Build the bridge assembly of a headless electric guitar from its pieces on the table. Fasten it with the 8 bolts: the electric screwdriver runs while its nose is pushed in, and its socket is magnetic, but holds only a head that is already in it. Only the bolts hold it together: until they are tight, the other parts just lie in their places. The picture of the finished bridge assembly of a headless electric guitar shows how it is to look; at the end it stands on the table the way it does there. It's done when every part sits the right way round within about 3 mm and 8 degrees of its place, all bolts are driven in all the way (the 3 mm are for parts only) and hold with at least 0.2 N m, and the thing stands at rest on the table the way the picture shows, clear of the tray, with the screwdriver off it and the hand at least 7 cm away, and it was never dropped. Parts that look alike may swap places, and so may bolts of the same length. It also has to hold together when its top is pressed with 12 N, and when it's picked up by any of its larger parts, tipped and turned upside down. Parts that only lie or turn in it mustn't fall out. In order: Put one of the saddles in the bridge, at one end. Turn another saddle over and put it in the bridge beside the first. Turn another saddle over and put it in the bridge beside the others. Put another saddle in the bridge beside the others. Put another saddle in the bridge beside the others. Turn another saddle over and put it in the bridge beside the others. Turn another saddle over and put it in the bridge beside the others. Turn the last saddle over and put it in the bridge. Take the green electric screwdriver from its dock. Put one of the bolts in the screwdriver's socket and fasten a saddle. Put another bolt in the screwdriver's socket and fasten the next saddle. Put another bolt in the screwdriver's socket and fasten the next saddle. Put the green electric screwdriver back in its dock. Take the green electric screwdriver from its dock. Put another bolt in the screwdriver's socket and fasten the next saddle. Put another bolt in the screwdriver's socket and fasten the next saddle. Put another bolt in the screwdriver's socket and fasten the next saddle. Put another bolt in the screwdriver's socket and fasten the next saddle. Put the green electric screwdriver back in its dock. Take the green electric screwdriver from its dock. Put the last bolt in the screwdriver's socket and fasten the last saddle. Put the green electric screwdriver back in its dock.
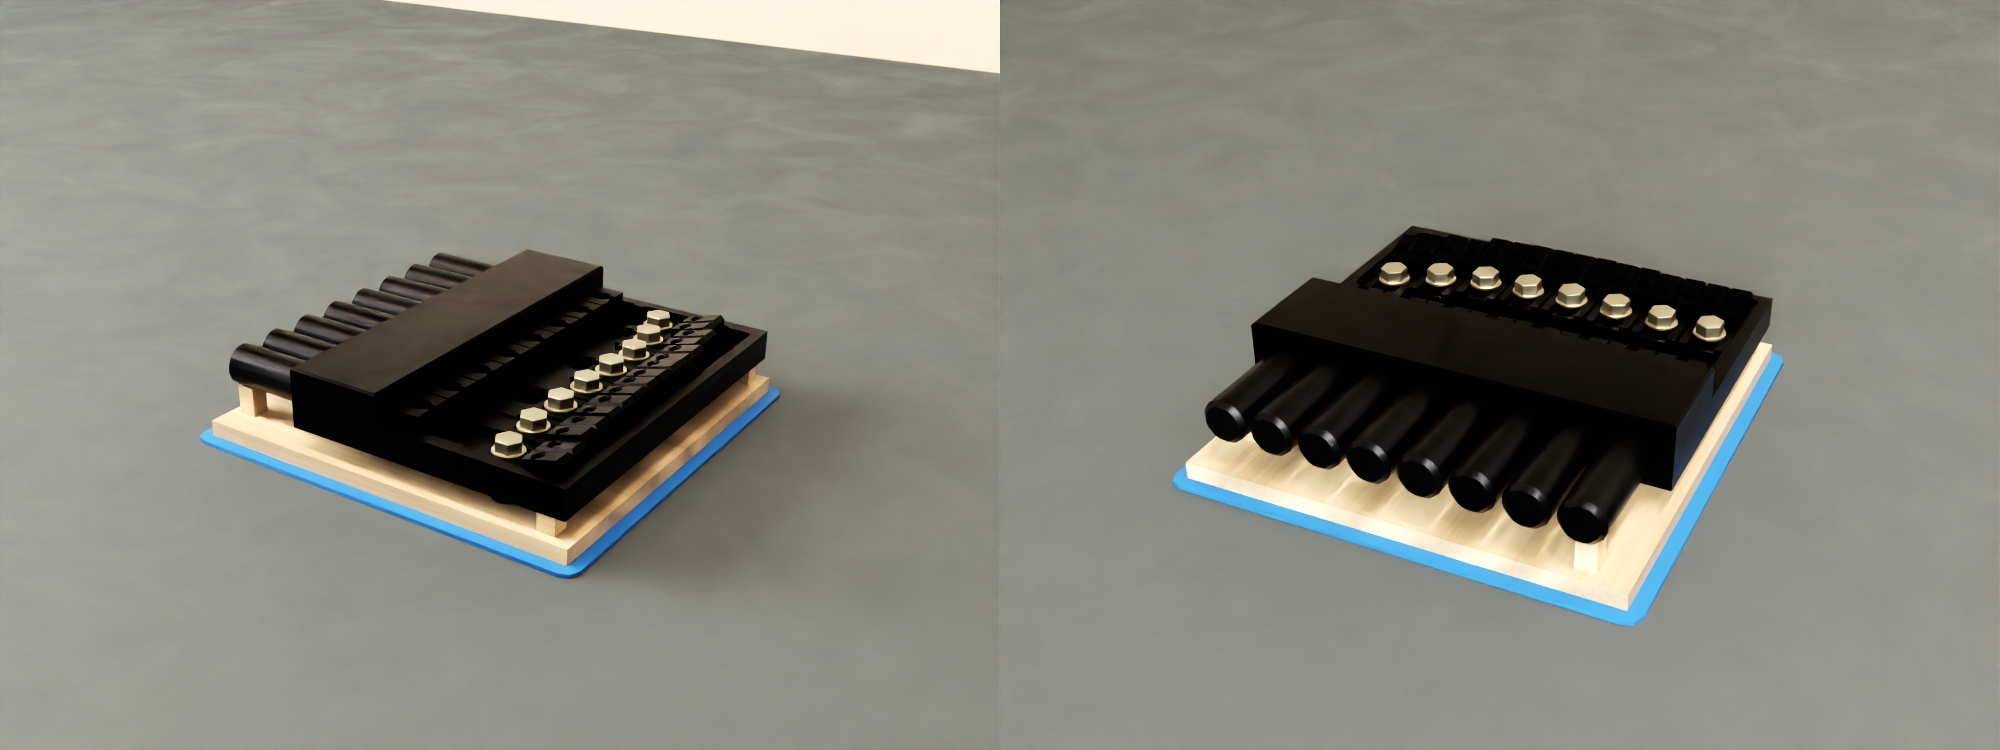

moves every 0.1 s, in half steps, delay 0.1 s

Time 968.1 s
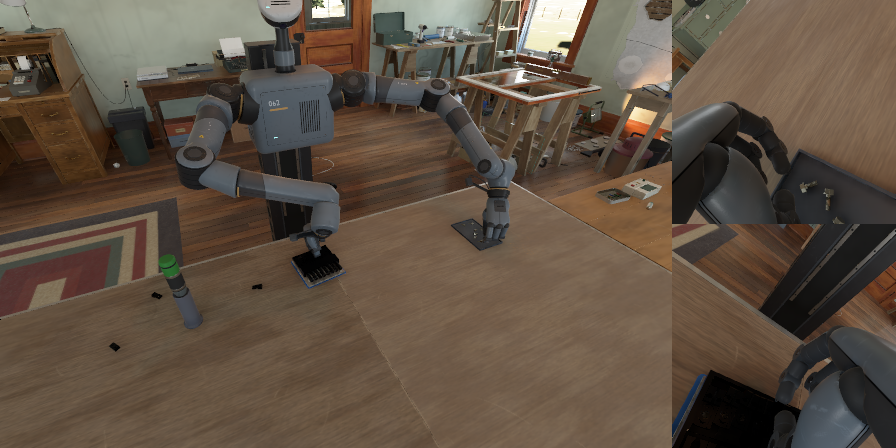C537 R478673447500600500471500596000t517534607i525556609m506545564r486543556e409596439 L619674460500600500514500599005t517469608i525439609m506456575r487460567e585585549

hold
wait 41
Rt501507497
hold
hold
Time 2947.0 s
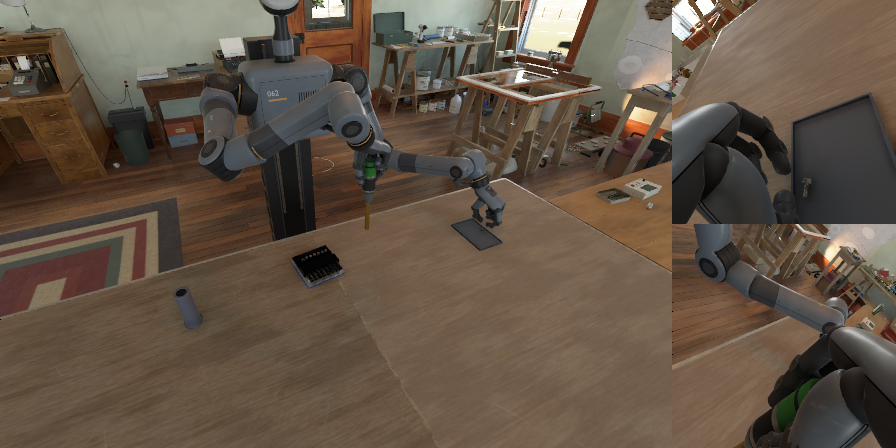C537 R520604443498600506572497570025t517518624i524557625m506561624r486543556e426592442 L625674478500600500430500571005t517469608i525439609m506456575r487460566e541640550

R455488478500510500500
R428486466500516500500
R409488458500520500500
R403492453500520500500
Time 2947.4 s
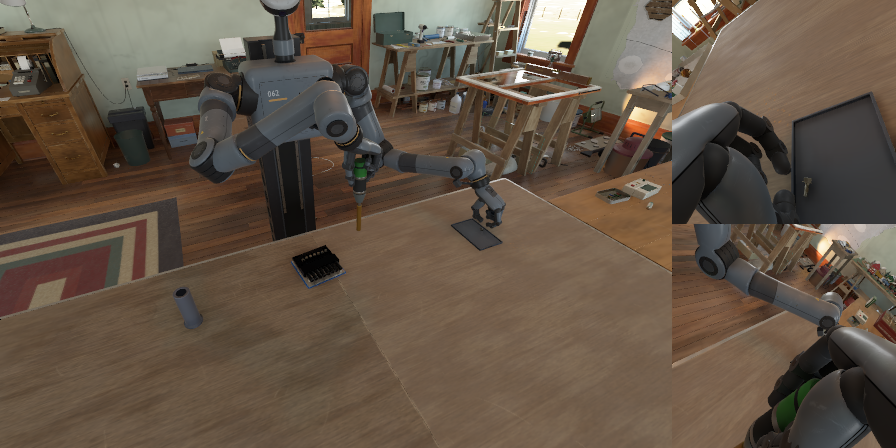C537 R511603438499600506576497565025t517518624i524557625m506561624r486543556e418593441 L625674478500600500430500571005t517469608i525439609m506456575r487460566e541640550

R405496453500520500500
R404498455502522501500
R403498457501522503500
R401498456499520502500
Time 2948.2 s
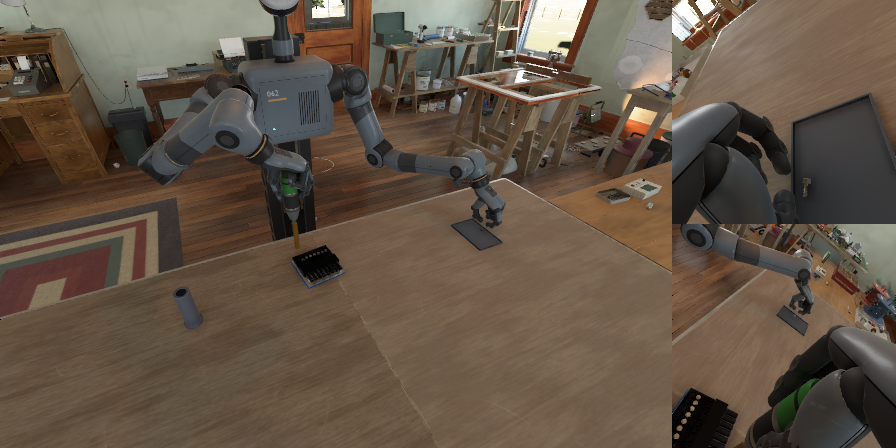C537 R469602419502600506593496537025t517518624i524557625m506561624r486543556e382596448 L625673478500600500430500571005t517469608i525439609m506456575r487460566e541640550

R404494455502520501500
R405496453500522500500
R403496453499522502500
R403496453501520503500e456480526
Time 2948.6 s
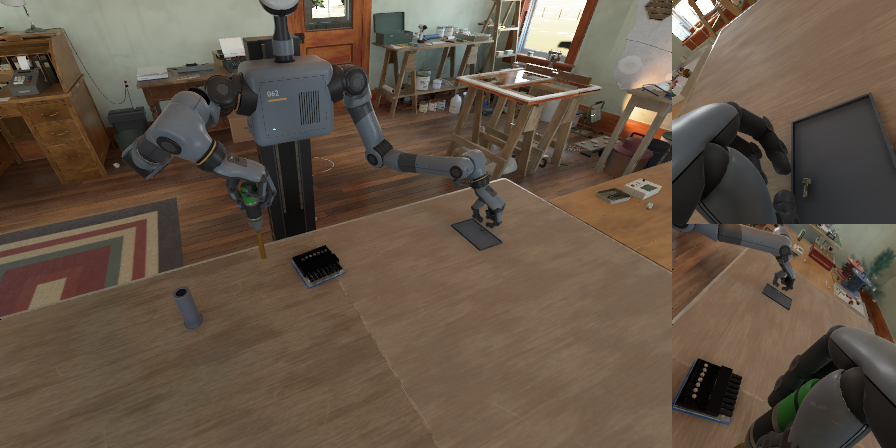C537 R449602408502600506597496522025t517518624i524557625m506561624r486543556e370595454 L625674478500600500430500571005t517469608i525439609m506456575r487460566e541640550

R403498453501520503500
R405500453499522502500
R405504453499522502500
R405506453500522500500
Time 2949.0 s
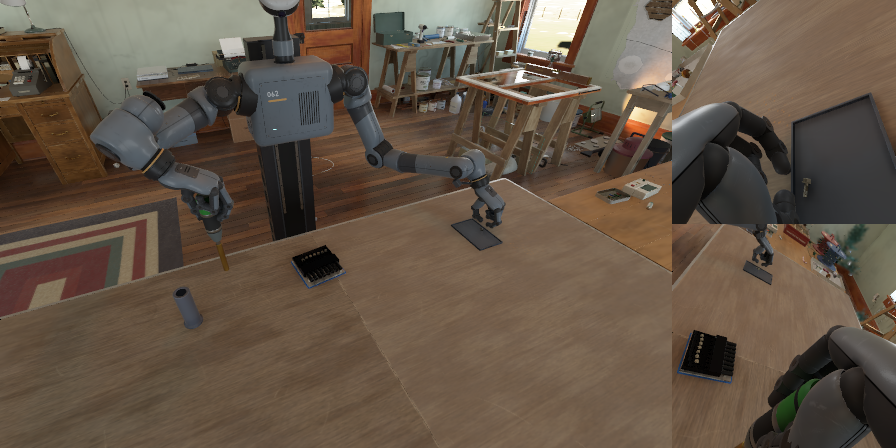C537 R428602398503600506600497506025t517518624i524557625m506561624r486543556e362592460 L625673478500600500430500571005t517469608i525439609m506456575r487460566e541641550

R408506457500520500500
R422506463499516502500
R444504473499512502500
R472502485499508502500
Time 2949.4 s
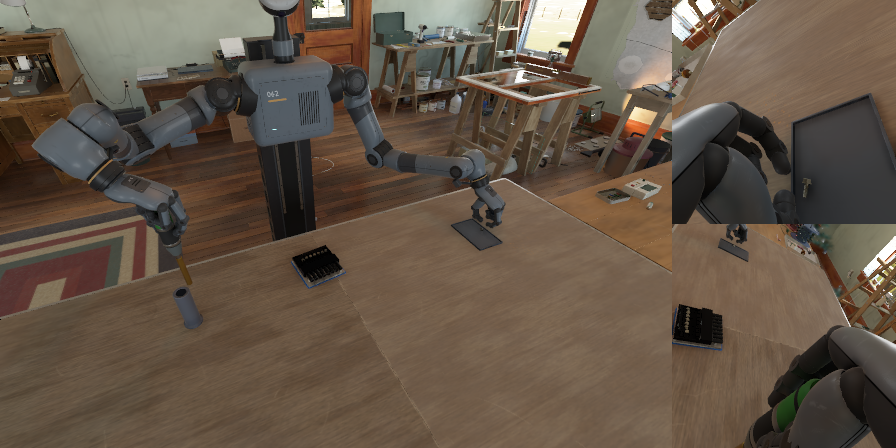C537 R409604389504600506600497492025t517518624i524557625m506561624r486543556e358590463 L625673478500600500430500571005t517469608i525439609m506456575r487460566e541641550

R491498496
hold
hold
hold
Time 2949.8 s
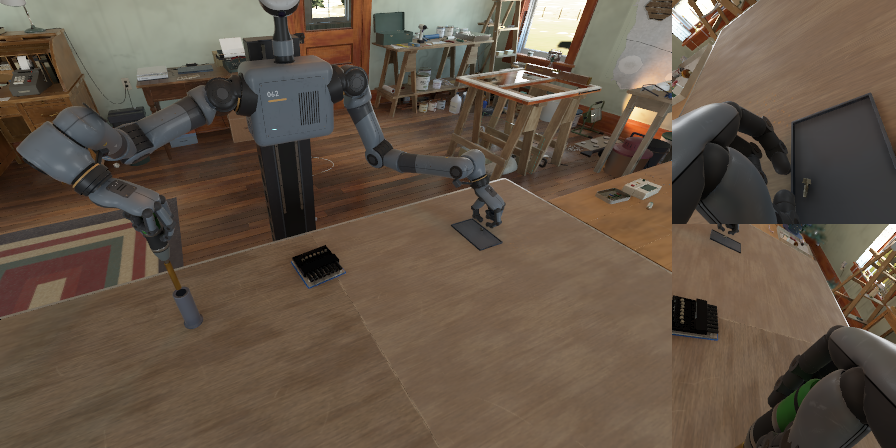C537 R405604387504600505599497488025t517518624i524557625m506561624r486543556e358589463 L625673478500600500430500571005t517469608i525439609m506456575r487460566e541641550

hold
hold
hold
hold
hold
hold
hold
hold
hold
hold
hold
hold
hold
hold
hold
hold
hold
hold
hold
hold
hold
hold
hold
hold
hold
hold
hold
hold
Ri500491497
Ri500491497
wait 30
R499504502
R499516502502500501500
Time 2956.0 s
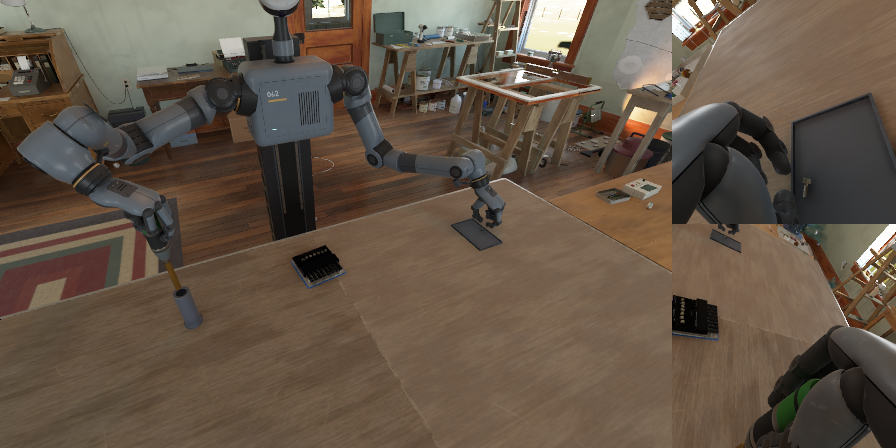C537 R405604387503600505599497488025t517518624i524557625m506561624r486543556e358589463 L625673478500600500430500571005t517469608i525439609m506456575r487460566e541641550

R499526502
R499532502
R499540502
R500552500
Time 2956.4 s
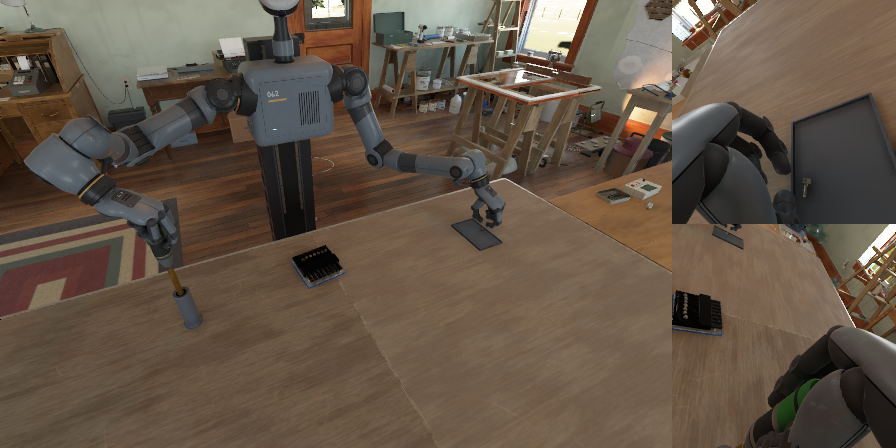C537 R405611387503600506599498488025t517518624i524557625m506561624r486543556e357591464 L625673478500600500430500571005t517469608i525439609m506456575r487460566e541641550

R500564500
R500570500
R499562502
R499548502
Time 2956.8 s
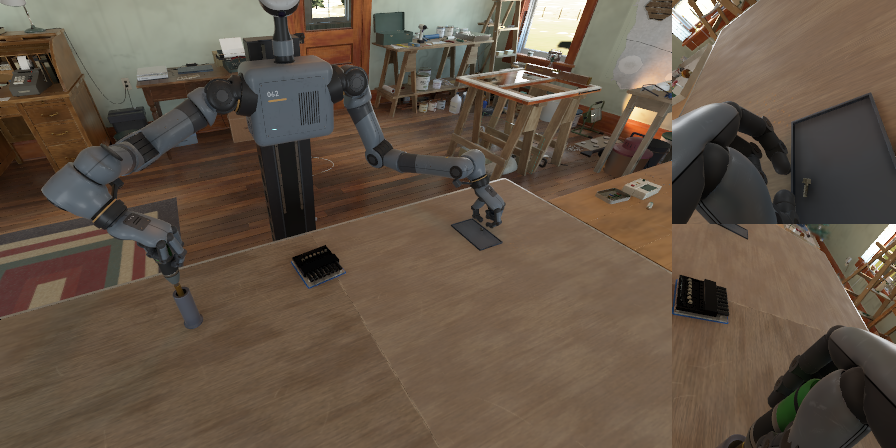C537 R405625387503600506599498488025t517518624i524557625m506561624r486543556e358597466 L625673478500600500430500571005t517469608i525439609m506456575r487460566e541641550

R501532503500500500500
hold
hold
hold
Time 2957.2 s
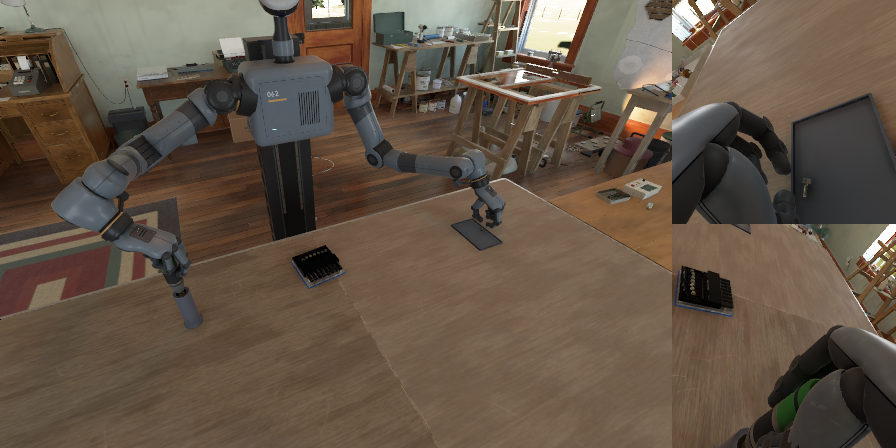C537 R405631387503600507599497488025t517518624i524557625m506561624r486543556e358600467 L625673478500600500430500571005t517469608i525439609m506456575r487460566e541641550

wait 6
R499500502e497494501
R499504502
R499506502
R499508502
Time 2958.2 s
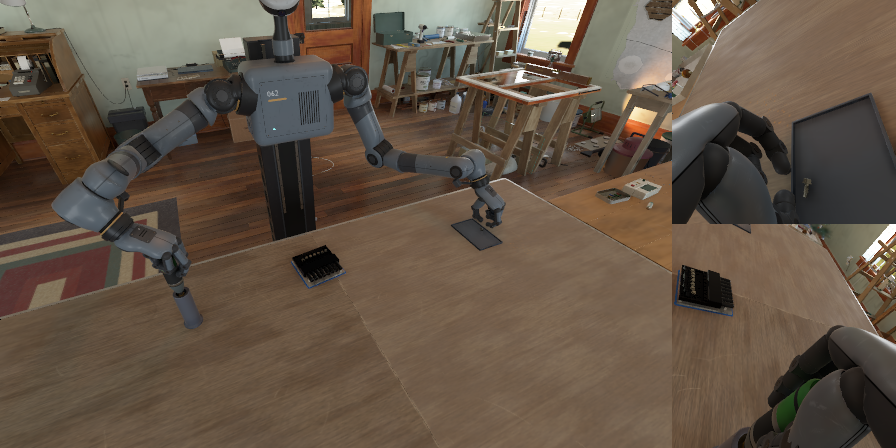C537 R405631387503600506599497488025t517518624i524557625m506561624r486543556e358599468 L625673478500600500430500571005t517469608i525439609m506456575r487460566e541640550

R499508502
R500508500
R500506500
R500506500
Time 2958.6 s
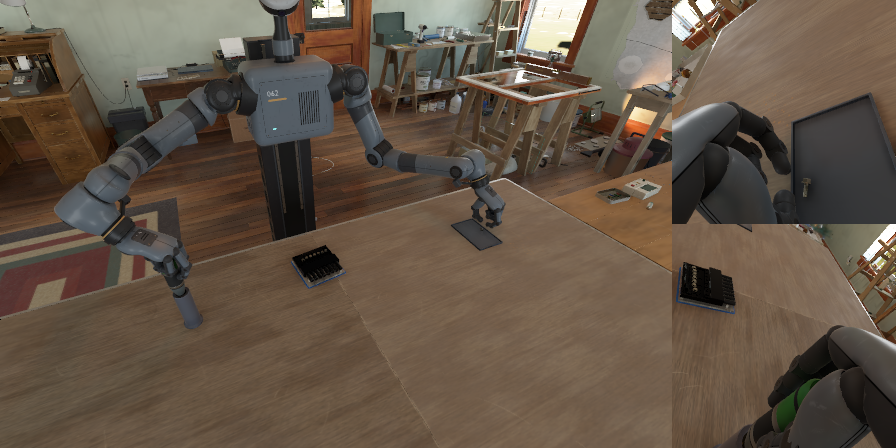C537 R405634387503600507599497488025t517518624i524557625m506561624r486543556e358600468 L625673478500600500430500571005t517469608i525439609m506456575r487460566e541640550

R500506500
R500506500
R500508500
R500508500
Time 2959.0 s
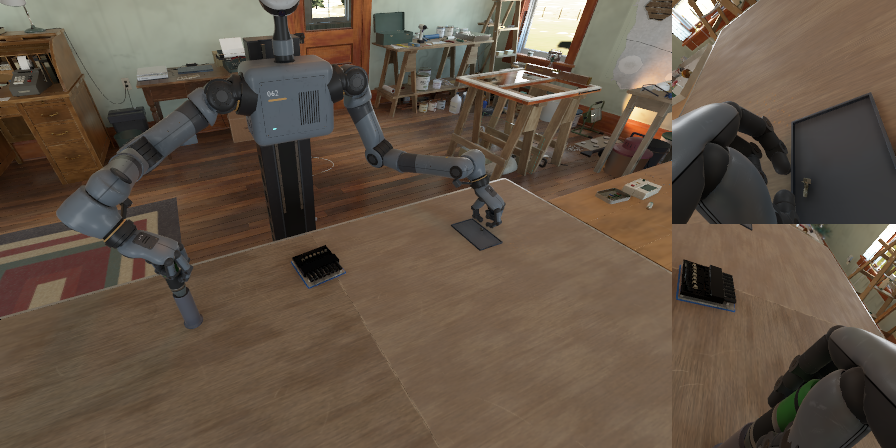C537 R405636387504600507599497488025t517518624i524557625m506561624r486543556e358601468 L625673478500600500430500571005t517469608i525439609m506456575r487460566e541640550

R500498500
hold
hold
hold
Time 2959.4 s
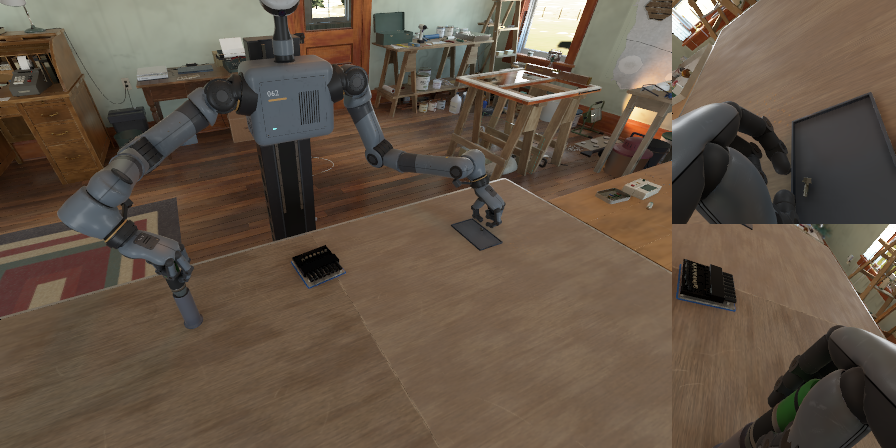C537 R405636387503600507599497488025t517518624i524557625m506561624r486543556e358601468 L625674478500600500430500571005t517469608i525439609m506456575r487460566e541640550

hold
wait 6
R500500500t500525495i500492497m500484492
Rt500512499i500496499m500492497
Rt500499500i500501500m500500501
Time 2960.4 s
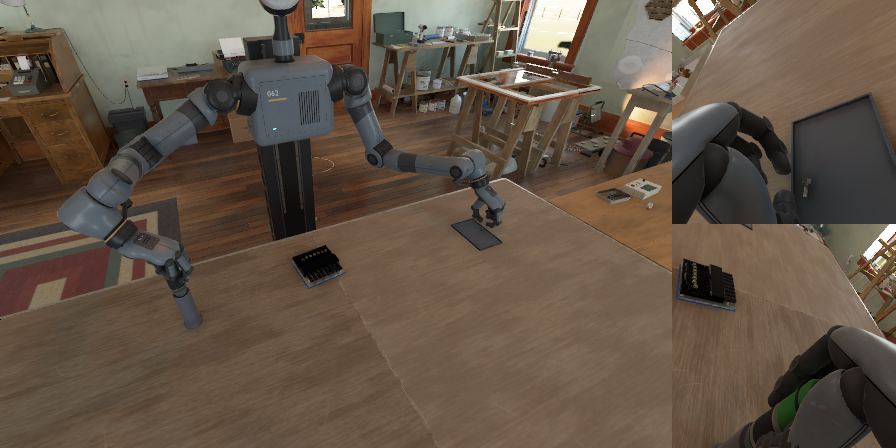C537 R405636387503600507599497488025t517518624i524557625m506561624r486543556e358601468 L625673478500600500430500571005t517469608i525439609m506456575r487460566e541640550

Rm500501500
Rt500499500i500502500m500502500
Rt500499499i500502499m500502499
Rt500497500i500504500m500504500
Rt500494500i501515500m500512500r500498505
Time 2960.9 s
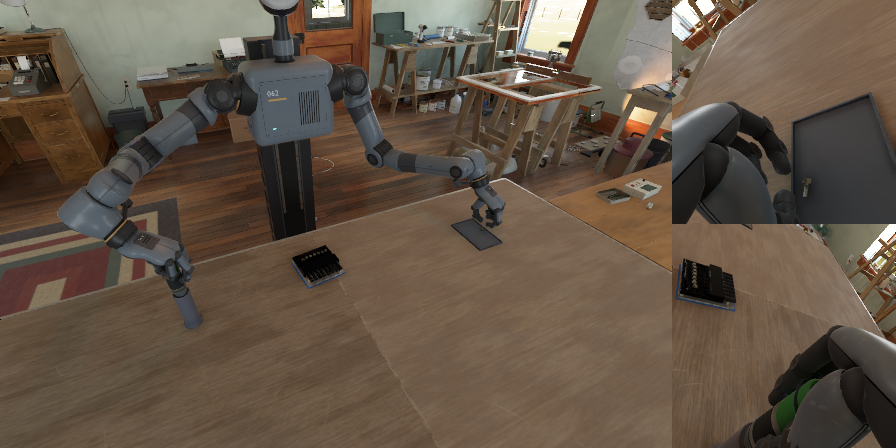C537 R405636387503600506599497488030t518515624i525560625m506564624r486543556e358601468 L625673478500600500430500571005t517469608i525439609m506456575r487460566e541640550

Rt499492500i502516500m500516500r500499505
R500500500t499489500i502520500m500518500r500499505
Rt500489500i502519500m500516500r500499506
Rt500493500
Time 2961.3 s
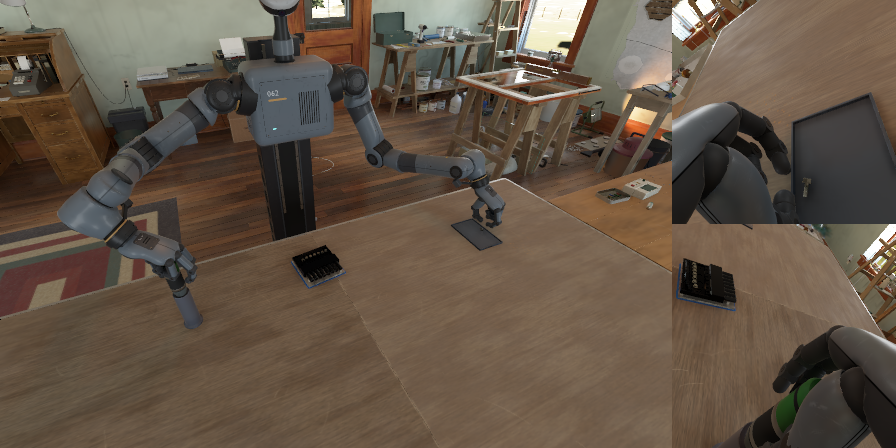C537 R405636387503600506599497488054t517507624i526577625m506580624r487541561e358601468 L625673478500600500430500571005t517469608i525439609m506456575r487460566e541640550

Rt500499500
Rt500503500r500500502
hold
R500492500
R500480500
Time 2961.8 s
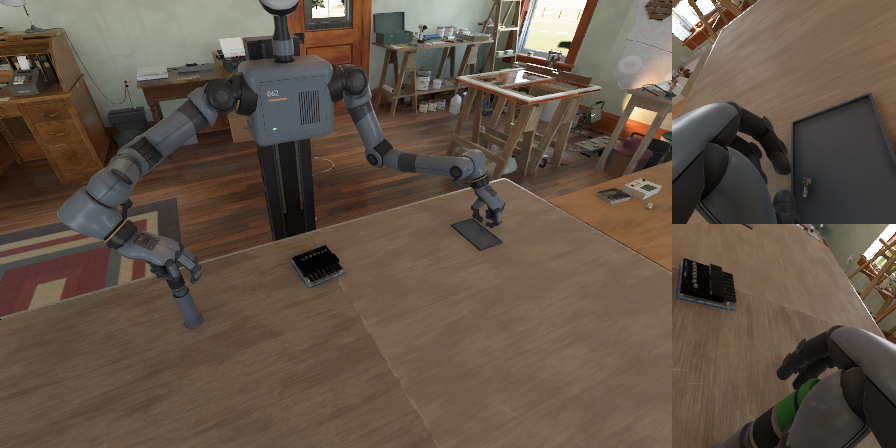C537 R405636387503600506599497488071t517503624i528590625m506590624r487540566e358601468 L625673478500600500430500571005t517469608i525439609m506456575r487460566e541640550

R499454497
R500430496
R498414495
R496410494
